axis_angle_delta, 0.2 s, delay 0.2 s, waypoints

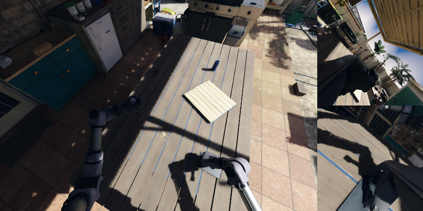R 265 -279 762, 0 1 -100, 36 93 0, 8, tips 15 30 108, 22 63 109, 5 44 74, -11 40 66, -27 38 59. L 515 75 1065, -35 -93 12, -94 34 -8, 0, tips 35 -63 103, 21 -37 69, 5 -36 68, -11 -32 63, -26 -33 57. Base. Head 0 60. Camera 227 0 1568, 50 0 -87, 0 -100 0

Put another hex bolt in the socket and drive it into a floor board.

right position: 0.2 0.0 0.5; rotation: 0.01 -0.14 0.99 0.4; gripper: 0.8; thumb: 0.0 0.1 0.0; index: 0.0 0.1 0.0; middle: 0.0 0.0 0.0; ring: 0.0 0.0 0.0; little: 0.0 0.0 -0.2
left position: 0.1 0.0 0.0; rotation: 0.74 -0.66 -0.14 0.4; thumb: -0.1 -0.2 -0.1; index: -0.3 -0.8 -1.3; middle: 0.3 -0.7 -1.0; ring: 0.1 -1.2 -0.8; little: 0.2 -0.9 -0.8
base: -0.1 0.0 0.0
